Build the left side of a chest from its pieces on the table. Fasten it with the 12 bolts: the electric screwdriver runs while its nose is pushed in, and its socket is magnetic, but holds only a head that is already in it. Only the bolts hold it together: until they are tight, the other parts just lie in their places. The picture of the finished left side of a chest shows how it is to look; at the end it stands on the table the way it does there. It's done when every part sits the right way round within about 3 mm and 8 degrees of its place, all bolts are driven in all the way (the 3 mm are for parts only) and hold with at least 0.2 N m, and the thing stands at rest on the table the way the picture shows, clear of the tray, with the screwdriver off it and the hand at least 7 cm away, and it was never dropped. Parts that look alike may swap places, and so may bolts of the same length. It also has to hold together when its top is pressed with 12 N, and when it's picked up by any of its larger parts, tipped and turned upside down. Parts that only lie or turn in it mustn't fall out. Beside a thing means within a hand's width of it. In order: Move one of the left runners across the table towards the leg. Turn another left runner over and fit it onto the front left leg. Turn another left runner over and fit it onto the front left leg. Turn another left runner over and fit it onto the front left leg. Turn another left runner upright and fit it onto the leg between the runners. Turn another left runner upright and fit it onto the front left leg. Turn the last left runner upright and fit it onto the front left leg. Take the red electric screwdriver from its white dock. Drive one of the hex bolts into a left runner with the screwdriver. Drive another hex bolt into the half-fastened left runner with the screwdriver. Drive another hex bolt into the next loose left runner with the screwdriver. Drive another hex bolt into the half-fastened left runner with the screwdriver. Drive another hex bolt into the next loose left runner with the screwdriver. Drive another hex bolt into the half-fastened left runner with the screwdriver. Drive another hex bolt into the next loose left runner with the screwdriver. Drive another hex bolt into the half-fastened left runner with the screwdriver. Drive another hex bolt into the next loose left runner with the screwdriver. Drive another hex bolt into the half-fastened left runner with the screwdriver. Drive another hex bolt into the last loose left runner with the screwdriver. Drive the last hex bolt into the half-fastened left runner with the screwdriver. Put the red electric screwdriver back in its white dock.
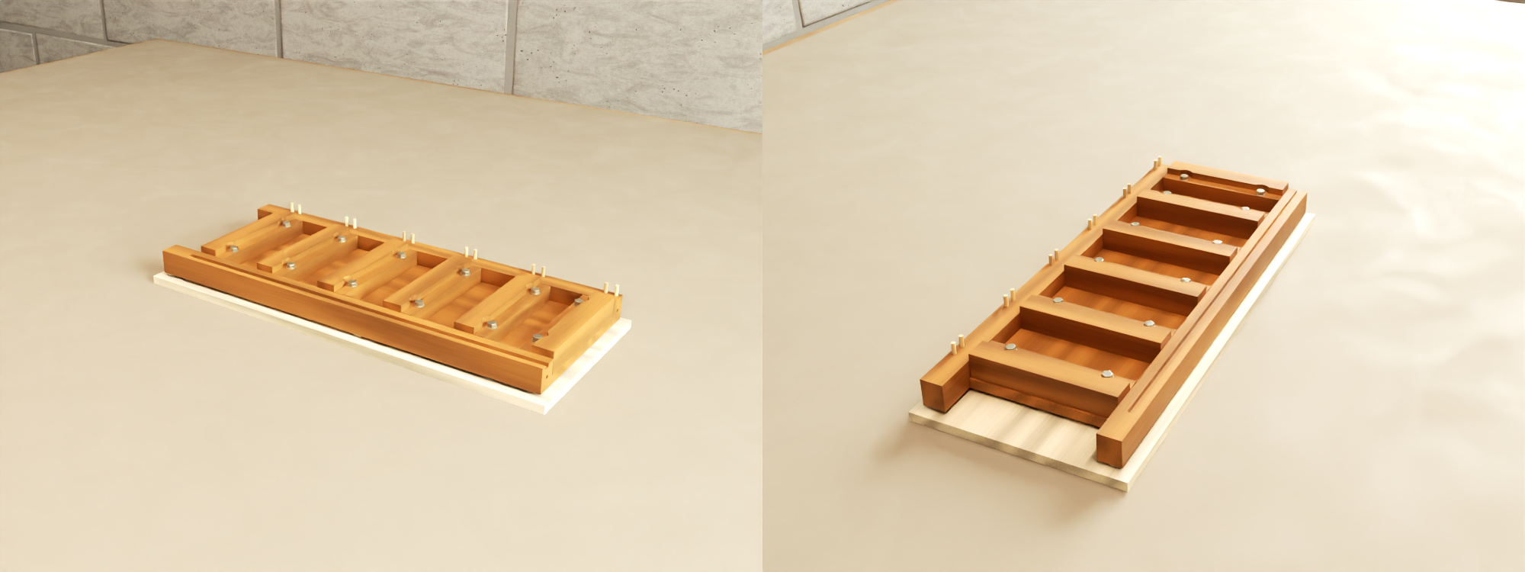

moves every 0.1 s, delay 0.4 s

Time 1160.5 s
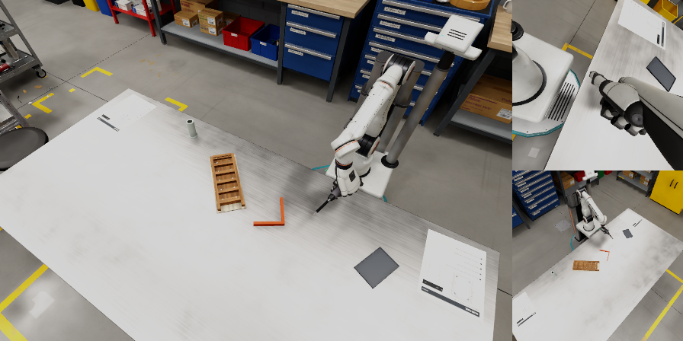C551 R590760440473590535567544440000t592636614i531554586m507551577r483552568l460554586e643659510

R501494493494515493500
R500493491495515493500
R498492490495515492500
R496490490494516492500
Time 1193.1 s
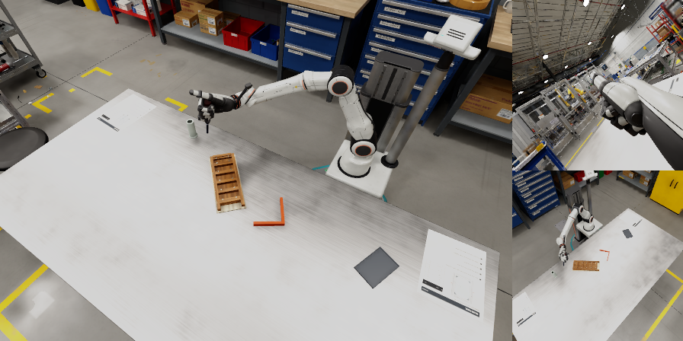C551 R442694474465506407410470532000t592636614i531554586m507551577r483552568l461554586e586669503

R465487532495511497500
R468488531496511497500
R471490527496510497500
R476493522497509497500
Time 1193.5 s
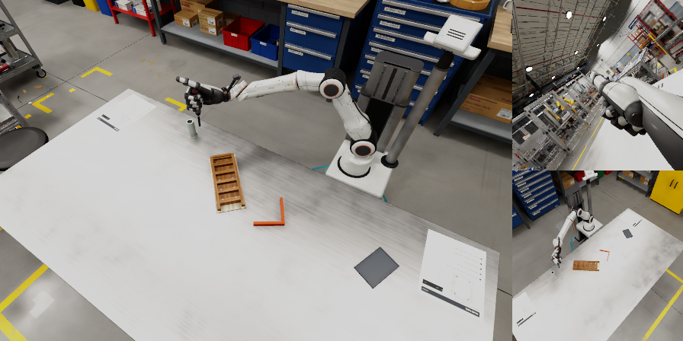C551 R425688487452500412414478546000t592636614i531554586m507551577r483552568l461554586e579674506

R481497519497508498500
R486501516498506499500
R492506510499505499500
R496508505
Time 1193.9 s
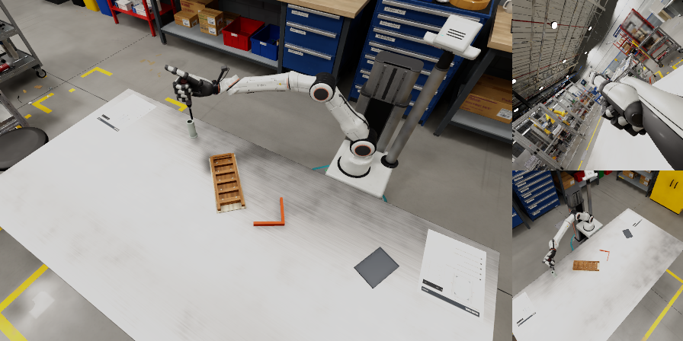C551 R410684501442495418420486558000t592636614i531554586m507551577r483552568l461554586e571681509

R499507501500502499500
R500505501
R501501500500501499500
hold
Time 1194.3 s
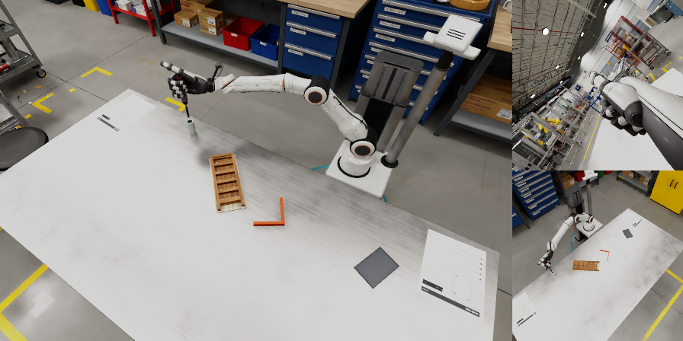C551 R403685508436494423424490564000t592636614i531554586m507551577r483552568l461554586e567685511

hold
hold
hold
hold
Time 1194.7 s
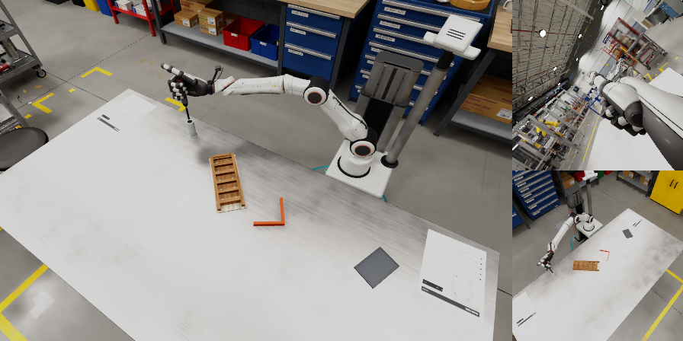C551 R402687509435493424425491565000t592636614i531554586m507551577r483552568l461554586e567686510

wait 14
R502500499
R502504499
R502507498
R501509499501500499500
R501512499
R501517500
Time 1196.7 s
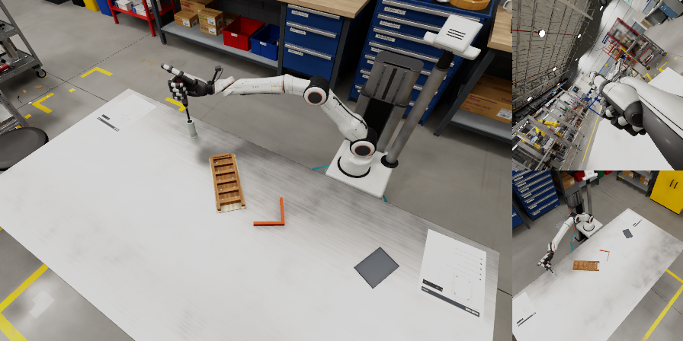C551 R402687509435493425425491566000t592636614i531554586m507551577r483552568l461554586e567685510

R501520500
R501520500
R501520500
R501519500
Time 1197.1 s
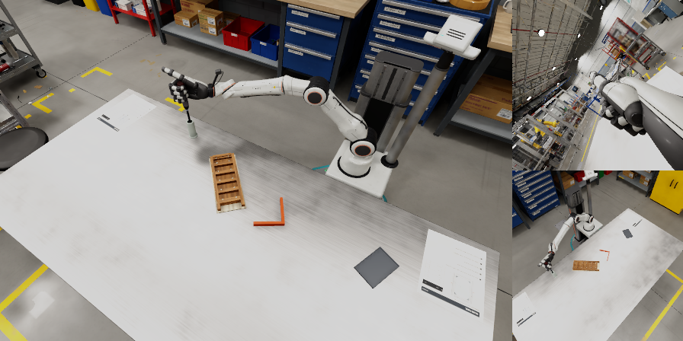C551 R402692508435494425425491566000t592636614i531554586m507551577r483552568l461554586e566686510

R501517500
R502514500
R502510499
R502505499
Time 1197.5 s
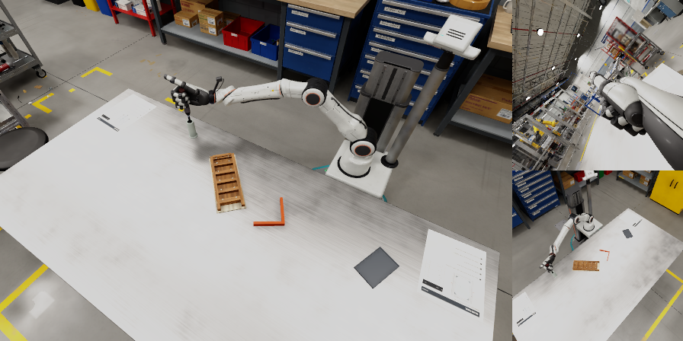C551 R402702509435494425425491566000t592636614i531554586m507551577r483552568l460554586e565688511

R501503499
hold
hold
hold
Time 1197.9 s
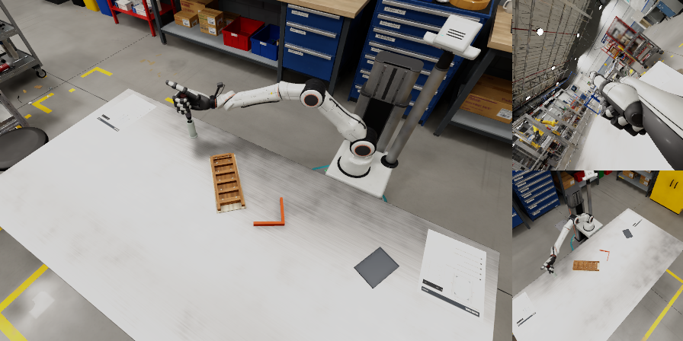C551 R402708509435493425425491566000t592636614i531554586m507551577r483552568l461554586e564690511

hold
hold
hold
hold
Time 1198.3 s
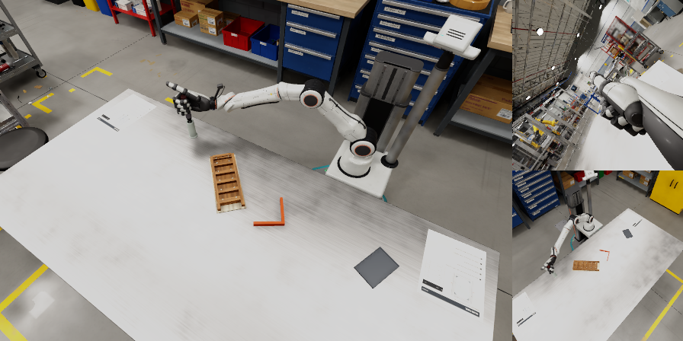C551 R402710509435494425425491566000t592636614i531554586m507551577r483552568l461554586e563690511

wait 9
R501500500
R501502500
R501503500
R501504500
R501504500
R501504499
R501503499
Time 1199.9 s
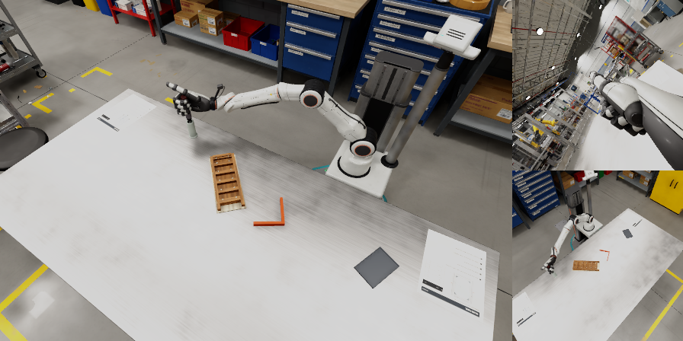C551 R402711509435494425425491566000t592636614i531554586m507551577r483552568l460554586e563690511

R501504500
R501504500
R501503500
hold
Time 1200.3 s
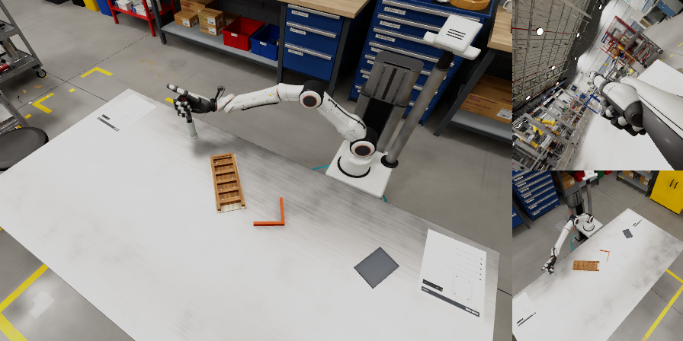C551 R402713509435494425425491566000t592636614i531554586m507551577r483552568l461554586e562691511

hold
hold
hold
hold
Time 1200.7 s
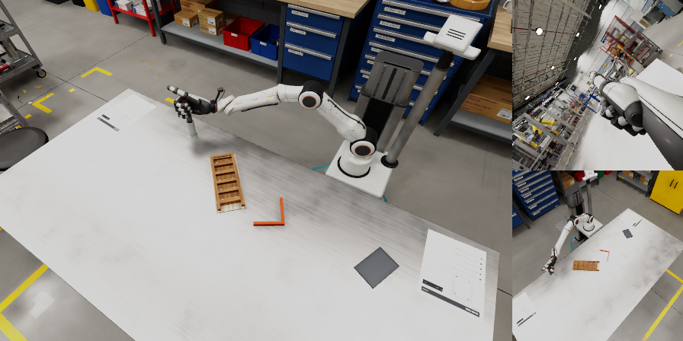C551 R402715509435494425425492566000t592636614i531554586m507551577r483552568l461554586e562692512

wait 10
R502499500500499501500t500499500i500501499m500501500r500500501l500501500
Ri500506520m500503527r501499525l500505513
Rt500500499i500529550m500525561r500515558l497525535
R500499499i501556558m499559574r498555576l495541540
Ri502555541m500564552r498559556l495537528
Ri501529513m500542522r498540524l497520508
Ri501512503m500516505r498514505l499507502
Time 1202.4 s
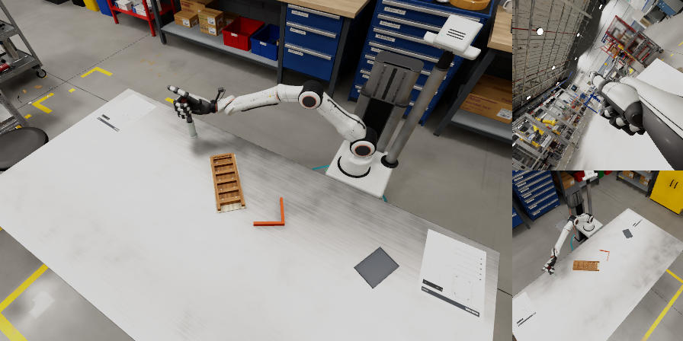C551 R402715509435493424425491565000t592635614i531556597m507550591r484550581l461556593e562692512

Rt500500501m500507501r500506501
hold
hold
Rm500501500
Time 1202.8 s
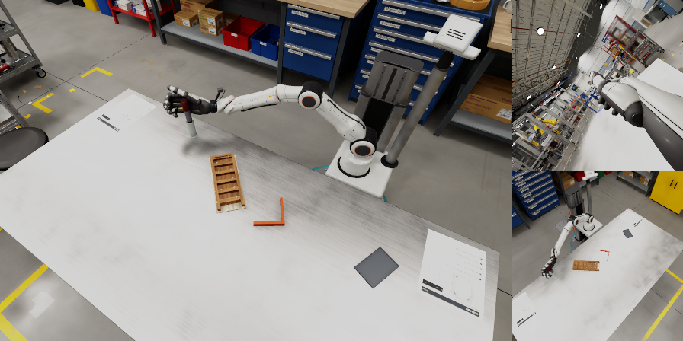C551 R402715509435493424425491565000t592636613i532610648m507614657r481606649l455595628e562692512

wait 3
R502499504
R504499513
R506499521
R506498526
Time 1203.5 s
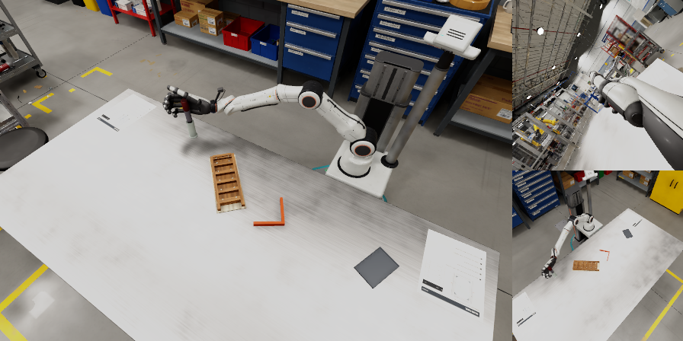C551 R402715509435493424425491565000t592636614i533614649m507619657r482611650l455597629e562692512

R506497528
R506495528
R507492529
R508487531
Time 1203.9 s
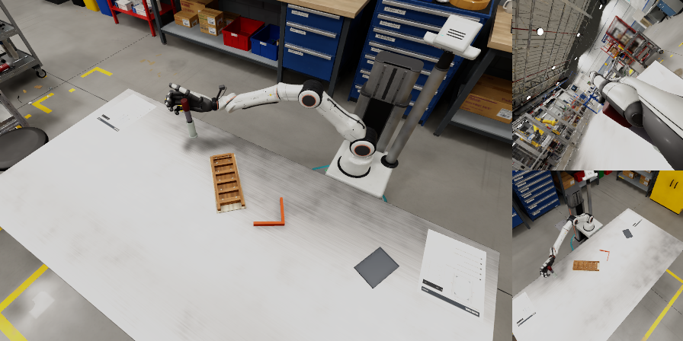C551 R404715515435493424425491565000t592636614i533614649m507619657r482611650l455597629e562692514

R509482531
R508480530
R507480524
R505485518
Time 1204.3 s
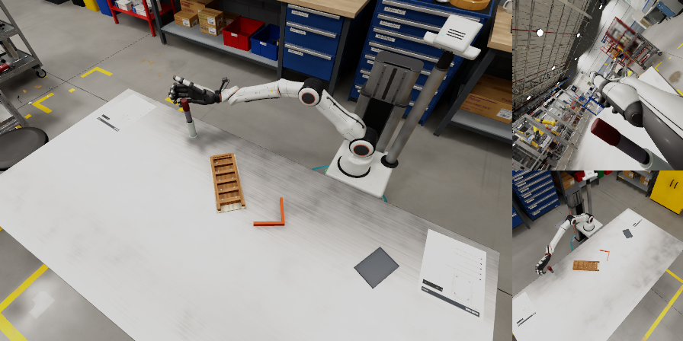C551 R407712530435493424424491565000t592636614i533614649m507619657r482611650l455597629e564694521

R503489512500501500500
R502493507
R501495504
hold
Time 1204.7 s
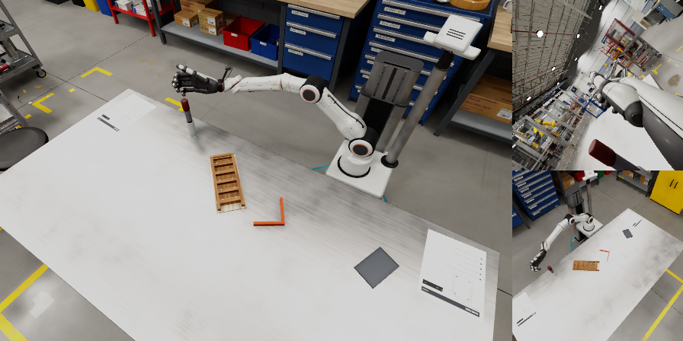C551 R409705540436493424424491565000t592636614i533614649m507619657r482611650l455597629e565693524

hold
hold
hold
hold
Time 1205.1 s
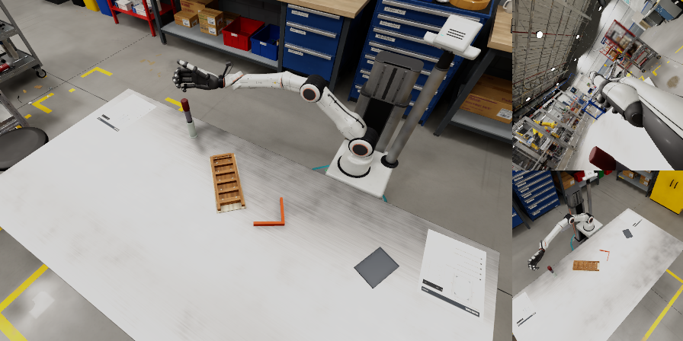C551 R410702543435493424425491565000t592636614i533614649m507619657r482611650l455597629e566693526

hold
hold
hold
hold
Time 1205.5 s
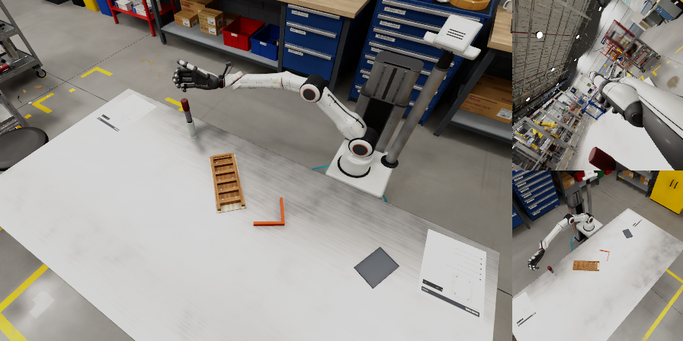C551 R410702543435493424425491566000t592636614i533614649m507619657r482611650l455597629e566694526

hold
hold
hold
hold
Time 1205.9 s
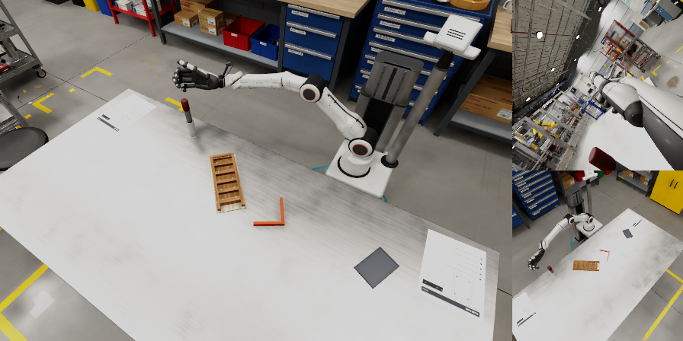C551 R410702543435493424425491566000t592636614i533614649m507619657r482611650l455597629e566694526

done
